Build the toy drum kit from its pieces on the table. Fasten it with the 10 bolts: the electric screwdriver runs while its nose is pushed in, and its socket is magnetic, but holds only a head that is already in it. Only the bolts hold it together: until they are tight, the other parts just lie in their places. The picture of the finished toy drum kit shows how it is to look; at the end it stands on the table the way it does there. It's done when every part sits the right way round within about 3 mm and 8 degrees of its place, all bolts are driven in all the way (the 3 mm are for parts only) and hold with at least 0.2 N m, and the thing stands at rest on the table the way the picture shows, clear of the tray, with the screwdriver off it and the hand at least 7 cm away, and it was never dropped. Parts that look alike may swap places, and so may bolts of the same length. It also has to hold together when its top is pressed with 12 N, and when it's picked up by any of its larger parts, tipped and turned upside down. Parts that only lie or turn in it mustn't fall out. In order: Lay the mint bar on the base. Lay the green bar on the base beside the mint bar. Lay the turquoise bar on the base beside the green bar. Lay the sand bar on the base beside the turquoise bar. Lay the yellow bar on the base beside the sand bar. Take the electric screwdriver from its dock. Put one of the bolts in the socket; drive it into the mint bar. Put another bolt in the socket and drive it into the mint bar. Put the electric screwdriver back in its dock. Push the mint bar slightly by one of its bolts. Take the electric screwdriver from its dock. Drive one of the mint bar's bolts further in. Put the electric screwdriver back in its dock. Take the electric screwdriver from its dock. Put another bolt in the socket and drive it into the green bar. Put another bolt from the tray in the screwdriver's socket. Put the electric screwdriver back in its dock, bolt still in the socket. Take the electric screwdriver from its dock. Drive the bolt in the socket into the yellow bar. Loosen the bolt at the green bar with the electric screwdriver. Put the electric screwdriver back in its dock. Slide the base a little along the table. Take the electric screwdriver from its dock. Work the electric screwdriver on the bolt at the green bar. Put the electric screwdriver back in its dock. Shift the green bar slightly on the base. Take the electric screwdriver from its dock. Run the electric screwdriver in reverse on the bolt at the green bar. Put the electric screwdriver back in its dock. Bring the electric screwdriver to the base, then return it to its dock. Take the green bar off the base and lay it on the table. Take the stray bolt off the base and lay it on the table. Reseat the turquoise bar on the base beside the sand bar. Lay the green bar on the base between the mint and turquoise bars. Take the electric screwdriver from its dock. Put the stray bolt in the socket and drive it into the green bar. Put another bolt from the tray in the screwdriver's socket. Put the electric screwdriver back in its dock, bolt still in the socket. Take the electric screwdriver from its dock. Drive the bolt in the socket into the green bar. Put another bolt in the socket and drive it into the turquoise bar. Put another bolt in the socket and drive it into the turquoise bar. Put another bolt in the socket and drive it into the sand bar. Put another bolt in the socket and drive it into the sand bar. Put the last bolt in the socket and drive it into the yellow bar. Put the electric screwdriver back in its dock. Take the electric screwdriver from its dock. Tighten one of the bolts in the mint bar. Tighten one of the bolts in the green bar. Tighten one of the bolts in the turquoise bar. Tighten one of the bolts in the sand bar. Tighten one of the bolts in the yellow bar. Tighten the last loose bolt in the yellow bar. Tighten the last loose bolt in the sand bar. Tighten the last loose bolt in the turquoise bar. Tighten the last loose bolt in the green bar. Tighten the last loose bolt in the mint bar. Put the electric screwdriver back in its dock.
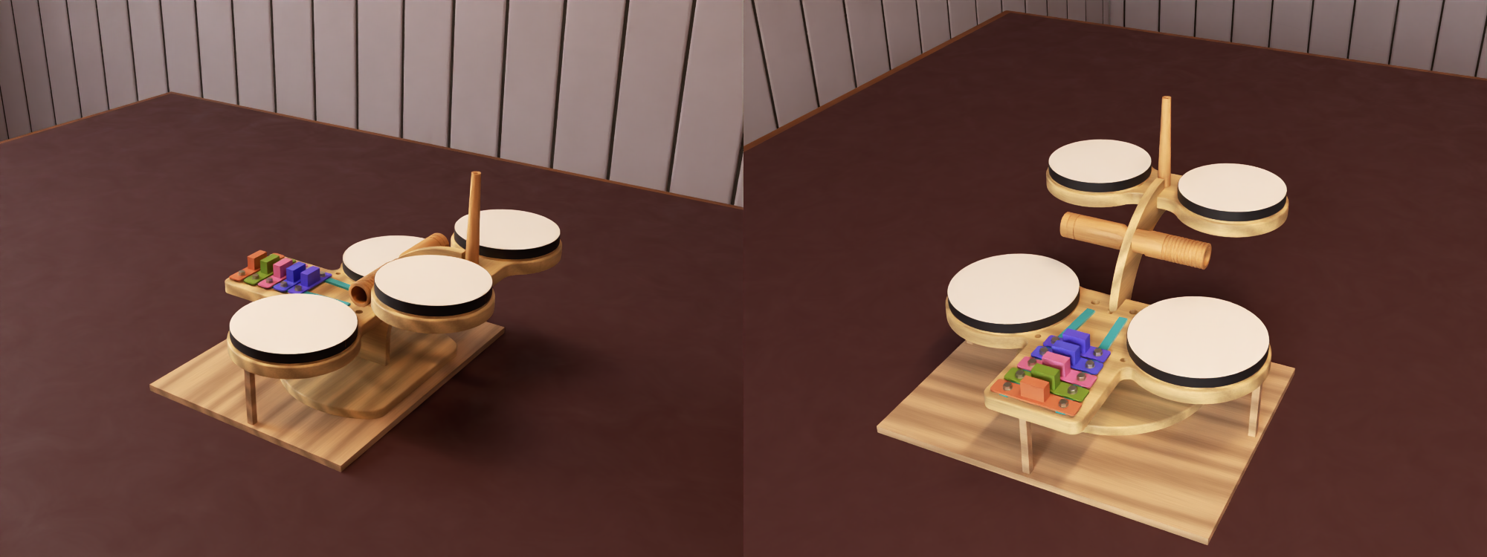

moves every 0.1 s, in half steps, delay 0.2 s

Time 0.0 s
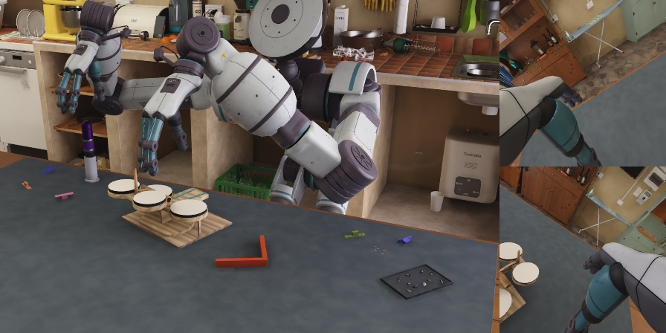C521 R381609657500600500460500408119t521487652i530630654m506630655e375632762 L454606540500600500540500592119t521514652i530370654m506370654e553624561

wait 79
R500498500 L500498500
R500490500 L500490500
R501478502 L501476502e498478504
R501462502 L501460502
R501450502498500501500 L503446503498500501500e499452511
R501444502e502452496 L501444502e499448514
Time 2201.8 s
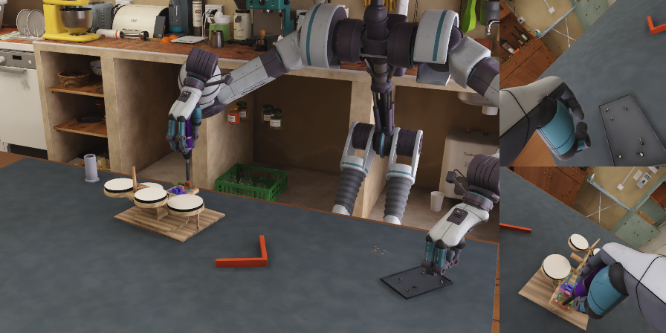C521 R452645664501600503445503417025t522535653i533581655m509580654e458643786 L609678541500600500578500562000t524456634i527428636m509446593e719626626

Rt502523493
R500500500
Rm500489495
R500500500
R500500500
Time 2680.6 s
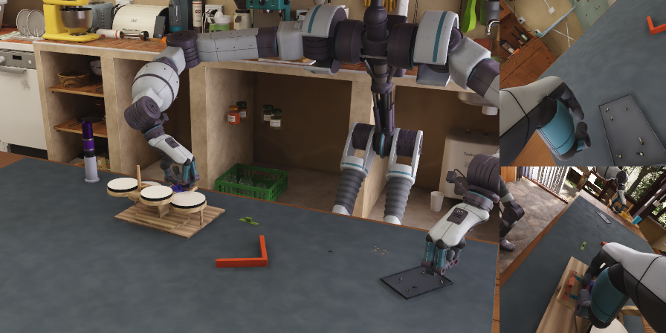C521 R446678662500600500585500447003t524542633i527575635m509555583e440594778 L609678541500600500578500562000t524456634i527428636m509446593e719627626

hold
Rt500501500i500499500m500500502
Rt500499500i500501500
R500500500t500498500m500500503
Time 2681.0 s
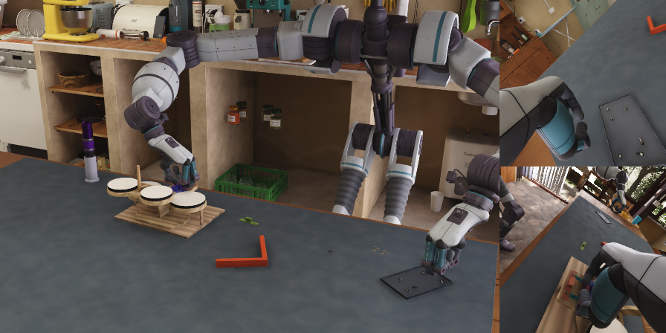C521 R446678662500600500585500447002t524542633i527575635m509555584e440594778 L609678541500600500578500563000t524456634i527428636m509446593e719627626

Rt500497500i500503500
Rt500496500i499504500m500499504
Rt500496500i499504500m500499505
Rm500500505
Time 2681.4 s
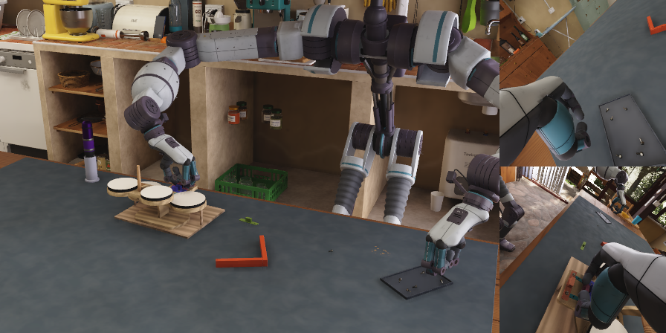C521 R446678662500600500585500447006t524540633i526577635m509555587e440594778 L609678541500600500578500563000t524456634i527428636m509446593e719627626

hold
hold
hold
hold
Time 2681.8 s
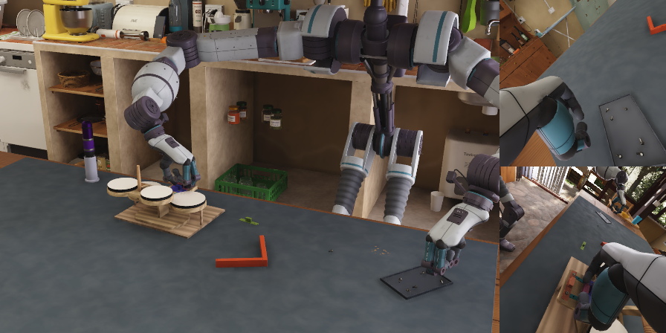C521 R446678662500600500585500447011t524536633i526580635m509554592e440594778 L609678541500600500578500562000t524456634i527428636m509446593e719627626

R500498500m500500501
R500496500
R500494500
R497490499
R497482499
R494474494501498502500
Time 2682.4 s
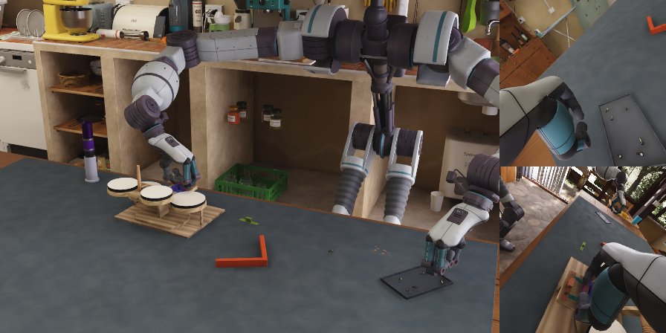C521 R445677662500600500585500447011t523536633i526580635m509554593e440593778 L609678541500600500578500562000t524456634i527428636m509446593e719627626

R493470488
R489470479500498500500
R484474470500496500500
R481476465500496500500
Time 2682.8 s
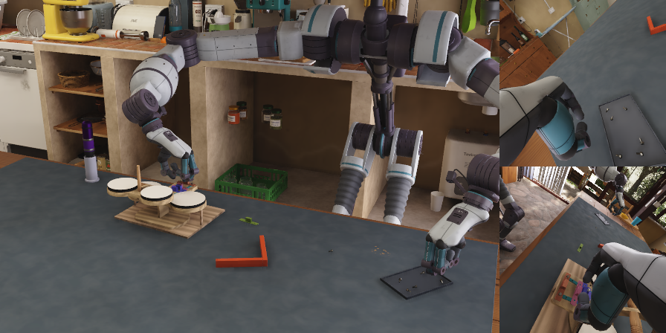C521 R444671660500600500586500448011t523536633i526580635m509554593e439593776 L609678541500600500578500562000t524456634i527428636m509446593e719627626

R483480466502496499500
R486484473500496500500
R491488482
R492492491e499492487
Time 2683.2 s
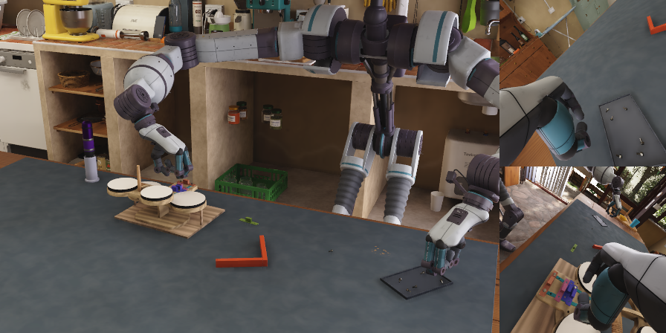C521 R440666653500600500587500451011t523536633i526580635m509554593e439593769 L609678540500600500578500563000t524456634i527428636m509446593e719627626

hold
hold
hold
hold
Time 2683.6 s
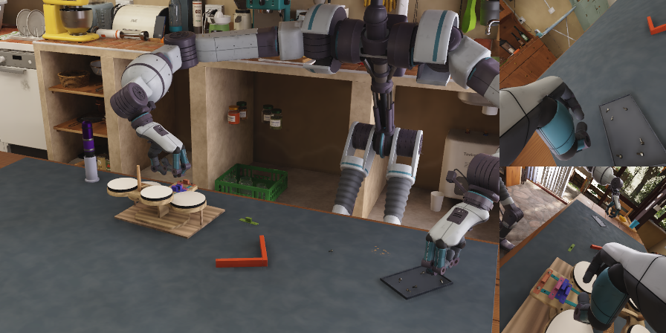C521 R439665652500600500587500451011t523536633i526580635m509554593e439592767 L609678541500600500578500563000t524456634i527428636m509446593e719626626

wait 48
Rt501498501i500502500
R504504502t501497501i500503500
R507508507500502500500
R511516517500506500500t500498500
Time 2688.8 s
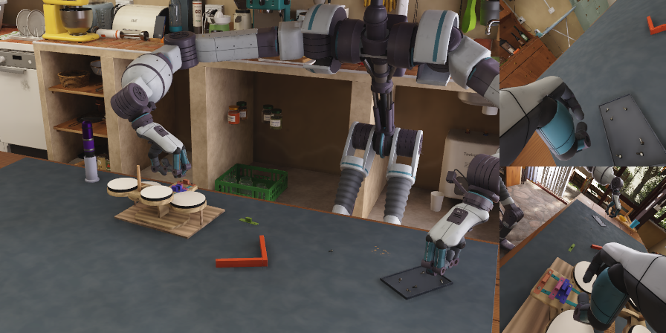C521 R440666652500600500587500451014t524534634i526583635m509554593e439592767 L609678541500600500578500562000t524456634i527428636m509446593e719626626

R512520523500508500500
R514524527500508500500
R514524522500506500500
R511522517500504500500
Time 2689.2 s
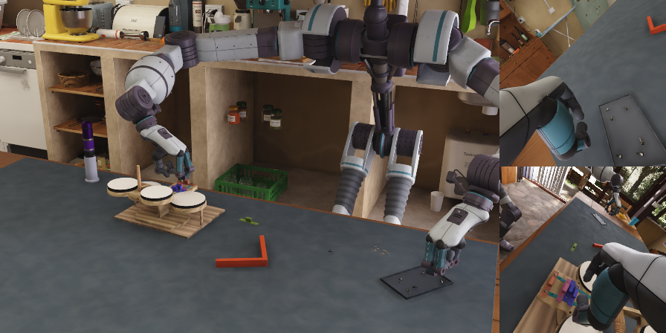C521 R442670656500600500585500447016t524533633i526583635m509554593e439593773 L609678541500600500578500562000t524456634i527428636m509446593e719626626

R505518508500504500500
R502514503
R502510499
hold
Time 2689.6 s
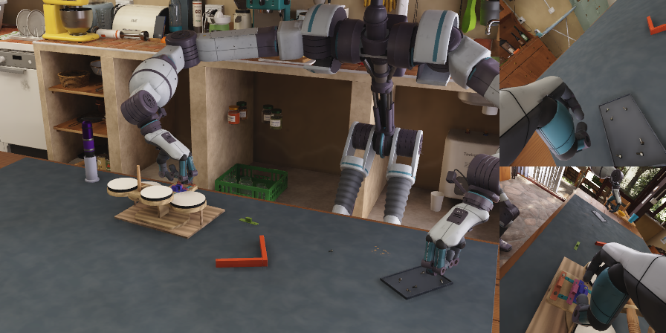C521 R444674659499600500583501445016t524533633i526583635m509554593e439593775 L609678541500600500578500563000t524456634i527428636m509446593e719626626

hold
hold
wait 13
R500504500
R500508500
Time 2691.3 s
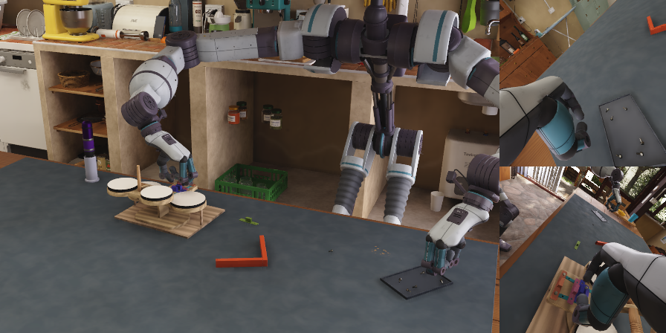C521 R444674658500600500583500445016t524533633i526583635m509554593e439593775 L609678541500600500578500562000t524456634i527428636m509446593e719626626

R502512499
R502512499
R500512500
R498510501
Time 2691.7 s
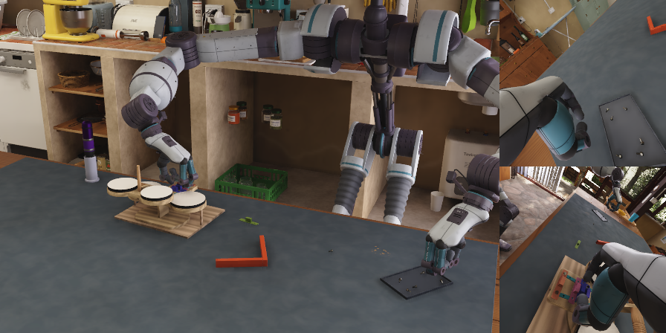C521 R444676658500600500583500445016t524533633i526583635m509554593e439594775 L609678541500600500578500563000t524456634i527428636m509446593e719626626

R498508501
R498504501
R497502502
R496500505
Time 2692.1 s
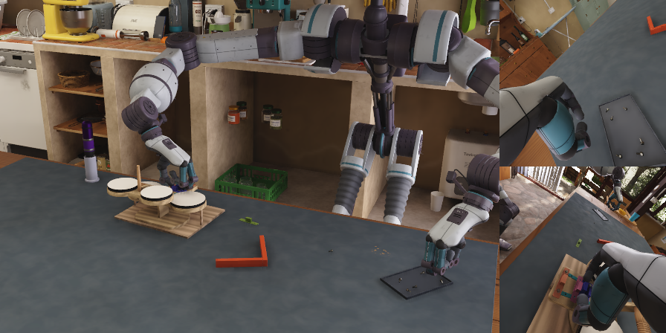C521 R444678658500600500583500445016t524533633i526583635m509554593e439595775 L609678541500600500578500562000t524456634i527428636m509446593e719626626

hold
R497500502
R496500500
R497500502
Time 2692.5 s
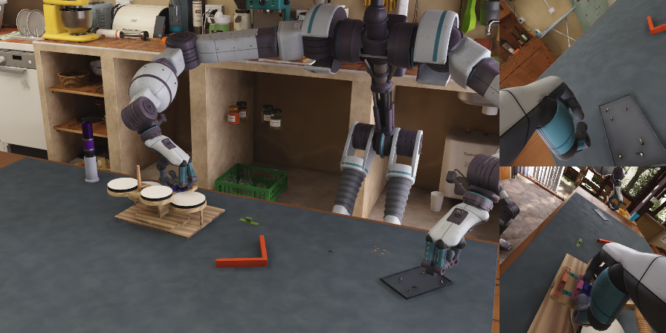C521 R443678659500600500583500445016t524533633i526583635m509554593e439595775 L609678541500600500578500563000t524456634i527428636m509446593e719626626

R497502502
R497502502
hold
R498500501
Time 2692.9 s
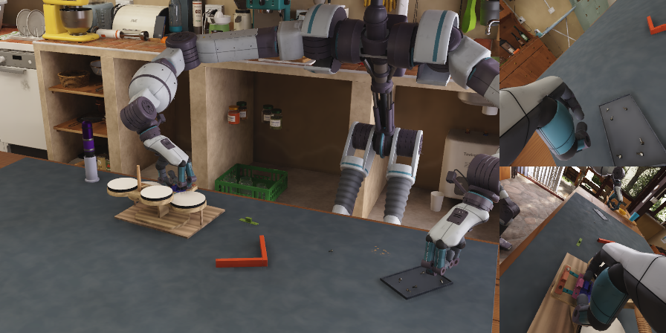C521 R442678659500600500583500445016t524533633i526583635m509554593e440595775 L609678541500600500578500563000t524456634i527428636m509446593e719626626

hold
hold
hold
hold
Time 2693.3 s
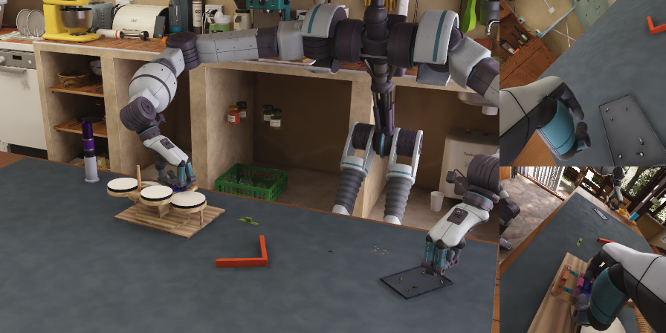C521 R442678660500600500583500445016t524533633i526583635m509554593e440595775 L609678541500600500578500562000t524456634i527428636m509446593e719626626

hold
hold
hold
Rt500501500i500499500
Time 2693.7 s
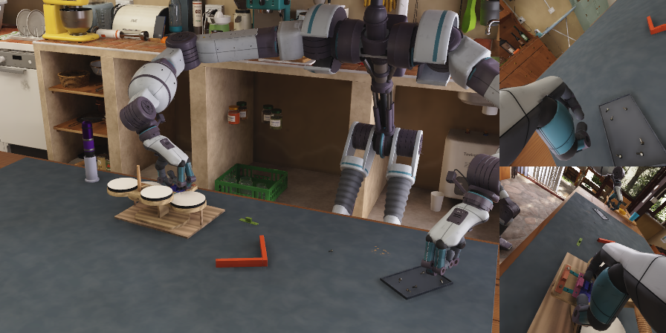C521 R442678660500600500583500445016t524533633i526583635m509554593e440595775 L609678541500600500578500562000t524456634i527428636m509446593e719626626

R500498500
R502496499t500503499i500497499m500500497
R502492499t500503499m500499496
R501488497i500498499m500499496
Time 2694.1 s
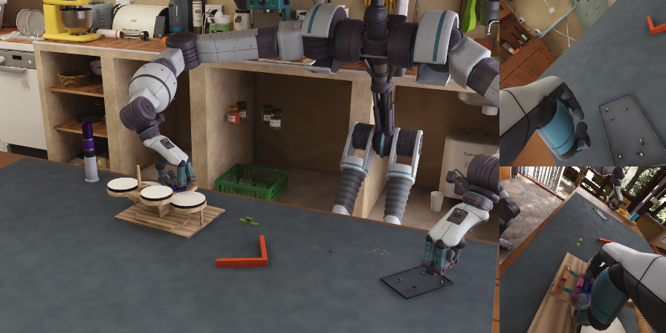C521 R442678659500600500583500445014t524534633i526582635m509554592e440595775 L609678541500600500578500562000t524456634i527428636m509446593e719626626

R499480498i500499500m500500496
R500474496499498498500t500501500i500499500m500500496
R497470488499496498500t500501500i500499500m500500496e497490488
R493468478500494500500t500499501i500501501m499500506
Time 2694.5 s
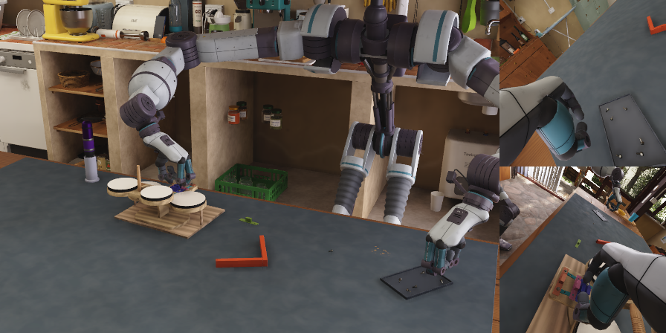C521 R442674659500600500584500445010t524537632i526580635m509554587e439594776 L609678541500600500578500562000t524456634i527428636m509446593e719626626

R490468473500492500500
R490472473502492499500
R491480478502494499500m500501502
R494488483501494502500
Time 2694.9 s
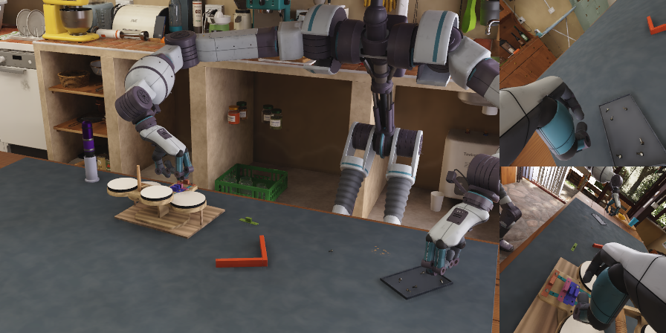C521 R441667654500600500586499449011t524536633i526581635m508554592e439593770 L609678540500600500578500563000t524456634i527428636m509446593e719626626

R496494490
hold
hold
hold
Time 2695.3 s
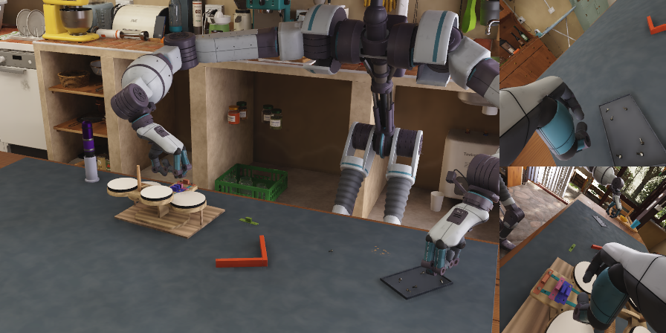C521 R440666652500600500588500452012t524536633i526581636m508554593e439593767 L609678541500600500578500562000t524456634i527428636m509446593e719626626

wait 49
R501502502
R504506507499502498500
R508510514499506498500
R512514523500508500500
R515518528500510500500
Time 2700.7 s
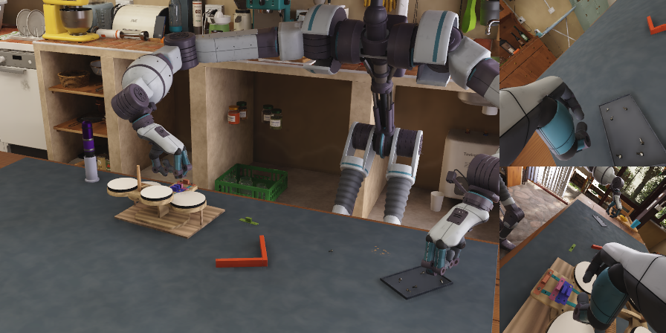C521 R440667653500600500587500451012t524536633i526581636m508554593e439593769 L609678540500600500578500562000t524456634i527428636m509446593e719626626

R517524532500510500500
R515526528500510500500
R511524521500508500500
R507522512
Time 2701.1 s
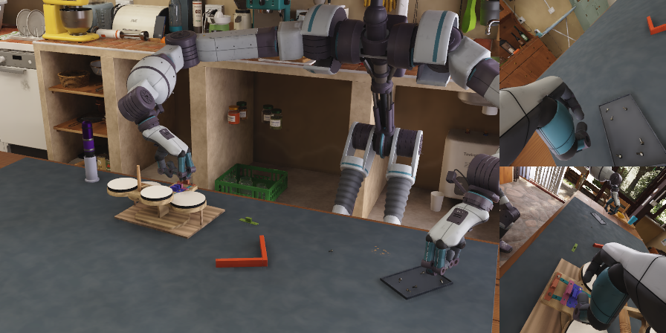C521 R444671658500600500583500445012t524536633i526581636m508554593e439593776 L609678541500600500578500562000t524456634i527428636m509446593e719626626

R501522506499502498500
R500520500
R500520500
R500518500e500498496
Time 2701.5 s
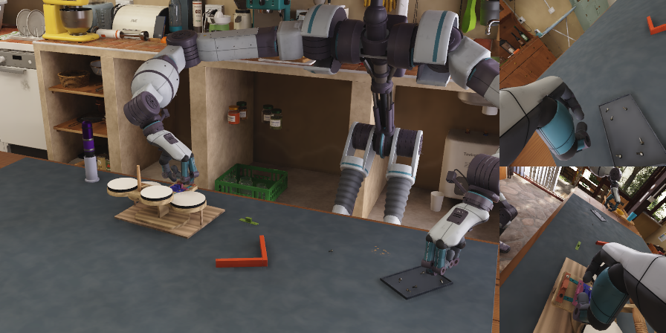C521 R445675661500600500582500442012t524536633i526581636m508554593e440594778 L609678541500600500578500563000t524456634i527428636m509446593e719626626

R500512500
hold
hold
R498502501
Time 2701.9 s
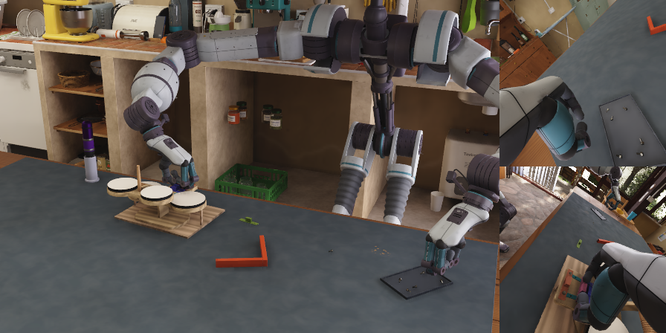C521 R445678661501600500582499442012t524536633i526581635m508555593e440594777 L609678541500600500578500562000t524456634i527428636m509446593e719626626

hold
hold
hold
hold
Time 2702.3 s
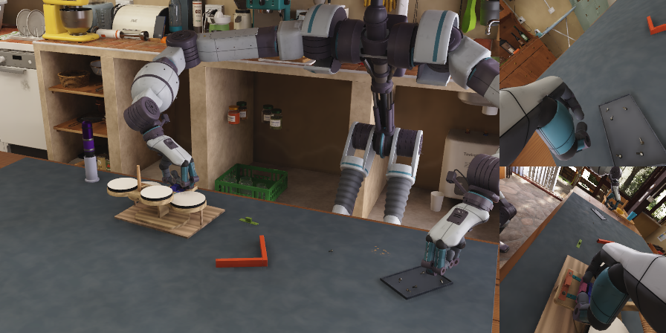C521 R445678661501600500582499442012t524536633i526581635m508555593e440594777 L609678541500600500578500562000t524456634i527428636m509446593e719626626

hold
Rt500501500i500499500
R500500500
Rt500503499i500497499m500500498
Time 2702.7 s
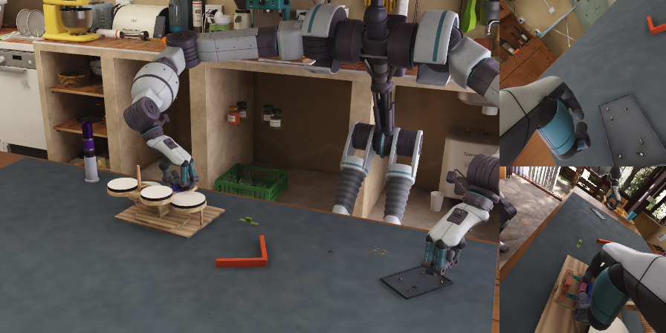C521 R445678661501600500582499442012t524536633i526581635m508555593e440594777 L609678541500600500578500562000t524456634i527428636m509446593e719626626

R500498500m500499496
hold
Rm500500496
R500500500t500501500i500499500m500500496
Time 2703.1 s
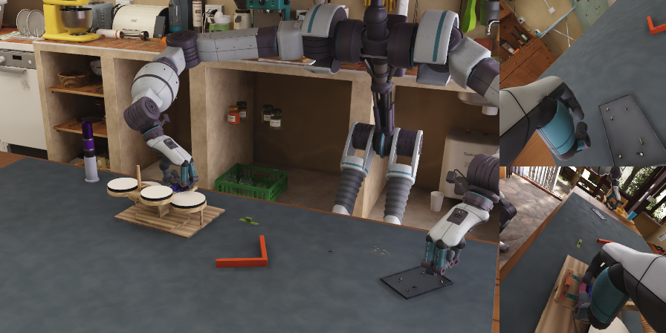C521 R445678661501600500582499442008t524538633i526578635m508554590e440594778 L609678541500600500578500562000t524456634i527428636m509446593e719626626

Rt500501500m500500496
Rt500501500i500498500m500500497
Rt500502500m500501498
hold
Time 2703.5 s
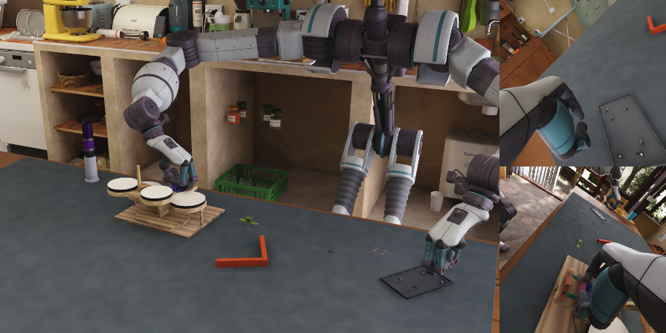C521 R445678661501600500582499442006t524539633i526577635m508554585e440594778 L609678541500600500578500562000t524456634i527428636m509446593e719626626

Rt500502500i500499500
Ri500498500m500500499
hold
Rt500502500
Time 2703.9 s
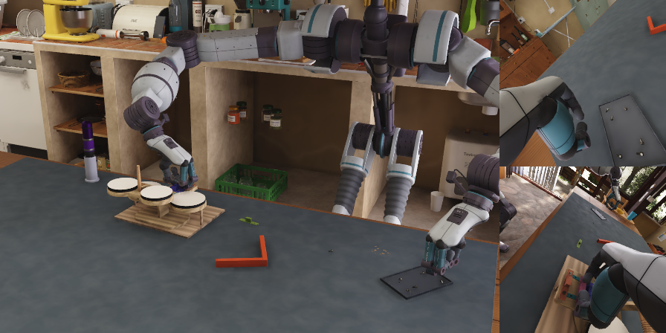C521 R445678661501600500582499442004t524541633i527576635m508555584e440594778 L609678541500600500578500563000t524456634i527428636m509446593e719626626

R500500500i500499500
R500500500501500502500
Rt500502499i500498499
hold
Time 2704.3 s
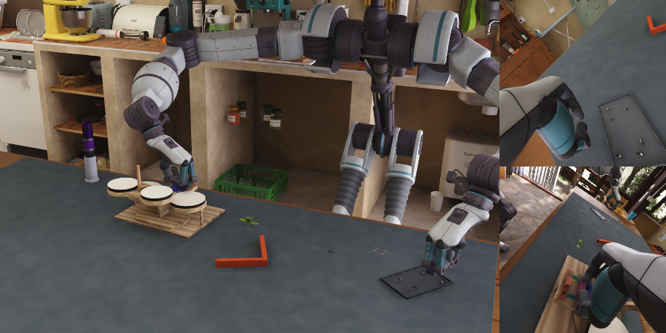C521 R445678661500600500582500442002t524542633i527575635m508555583e440594778 L609678541500600500578500563000t524456634i527428636m509446593e719626626

hold
Ri500498500
R500502500
hold
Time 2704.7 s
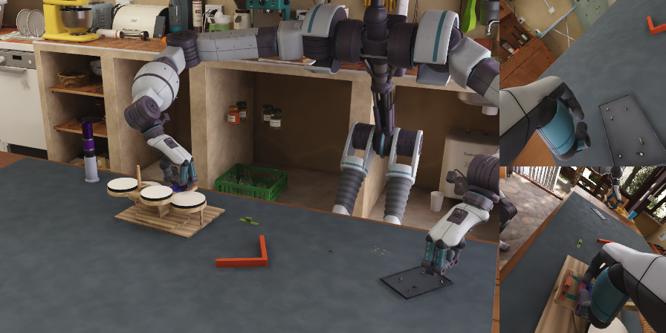C521 R445678661500600500582500442002t524542632i527574635m508555583e440593778 L609678541500600500578500563000t524456634i527428636m509446593e719626626

hold
R500502500
hold
Rt500503500
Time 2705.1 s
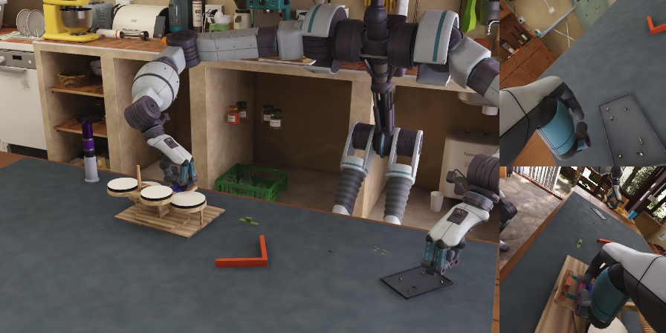C521 R445678661500600500582500442002t524542632i527574635m508555583e440593778 L609678541500600500578500562000t524456634i527428636m509446593e719626626

hold
R500498500
R497494499
R497484499500498500500
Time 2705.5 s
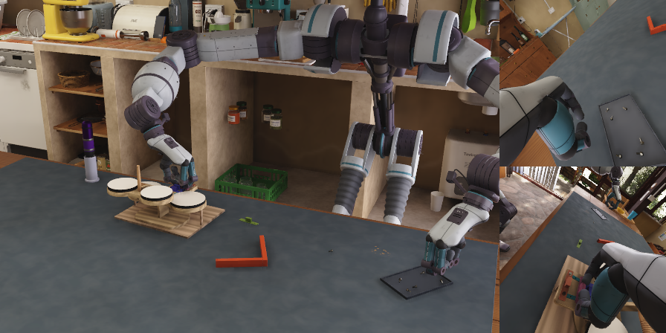C521 R445678661500600500582500442002t524543633i527574635m508555583e440593778 L609678541500600500578500562000t524456634i527428636m509446593e719626626

R498474501500496500500i501497499
R502468503500494500500
R502470503500494500500
R502484503500494500500i500497499
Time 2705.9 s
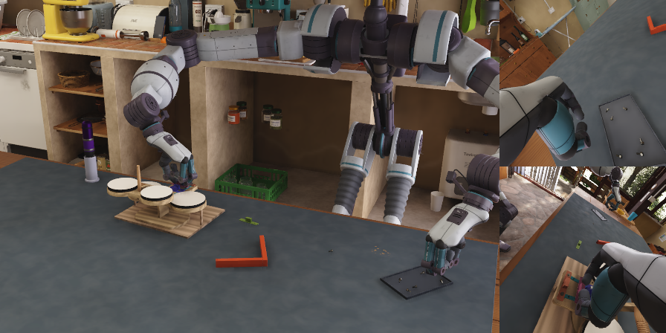C521 R445673661500600500583500444001t524543633i527574635m508555583e440592778 L609678540500600500578500562000t524456634i527428636m509446593e719626626

R501496502500494500500
R501504502
hold
hold
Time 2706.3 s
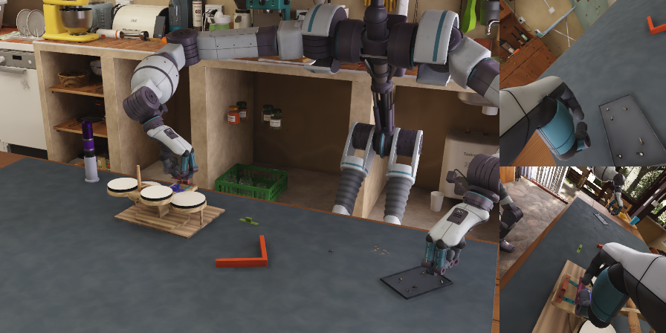C521 R445671662500600500585500447001t524543633i527574636m508555583e440592778 L609678541500600500578500563000t524456634i527428636m509446593e719626626

hold
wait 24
R500506500
R501512502
R501520502
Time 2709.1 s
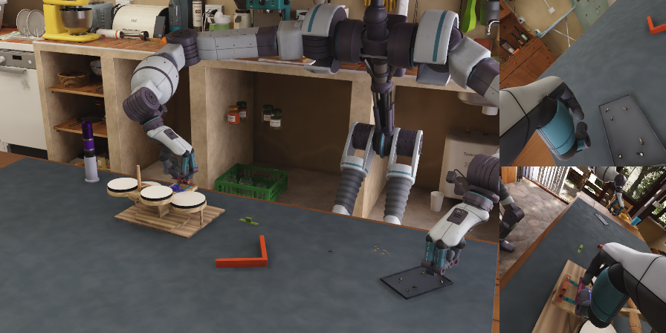C521 R445672662500600500585500447001t524543633i527574636m508555583e440592778 L609678541500600500578500562000t524456634i527428636m509446593e719626626

R503524501
R502524499
R502518499
R502512499
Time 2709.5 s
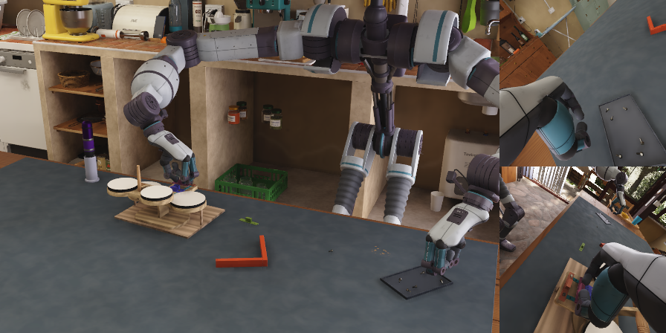C521 R445676662500600500585500448001t524543633i527574636m508555583e440594778 L609678541500600500578500563000t524456634i527428636m509446593e719626626

R501508502
Rt501503499
hold
hold
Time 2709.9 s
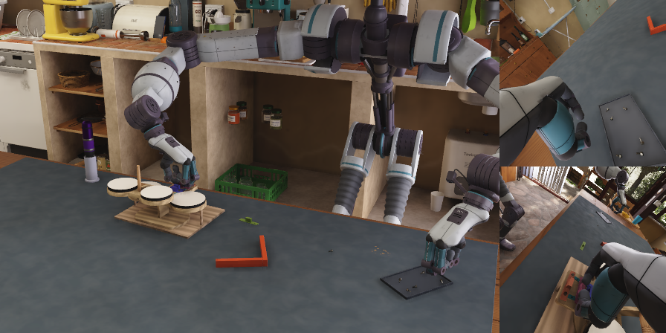C521 R446677662500600500585500447002t524542633i527574635m508555583e440594777 L609678541500600500578500563000t524456634i527428636m509446593e719626626

hold
hold
hold
hold
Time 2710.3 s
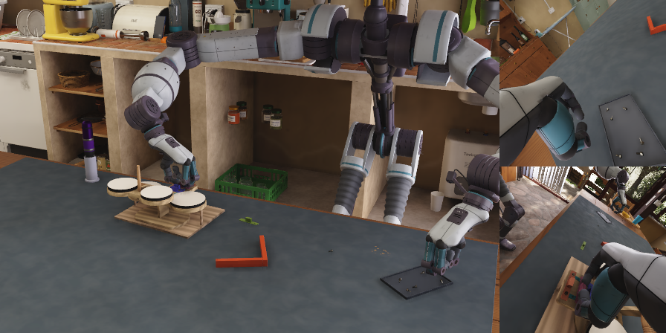C521 R446678662500600500585500447002t524542633i527574635m508555583e440594777 L609678541500600500578500562000t524456634i527428636m509446593e719626626

hold
hold
hold
hold
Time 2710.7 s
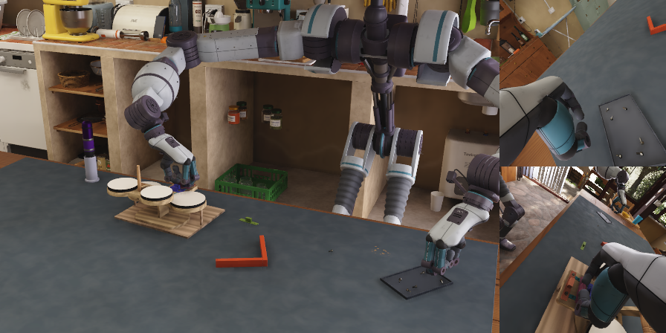C521 R446678662500600500585500447002t524542633i527574635m508555583e440594778 L609678541500600500578500562000t524456634i527428636m509446593e719626626

hold
hold
R499502498
R499500498
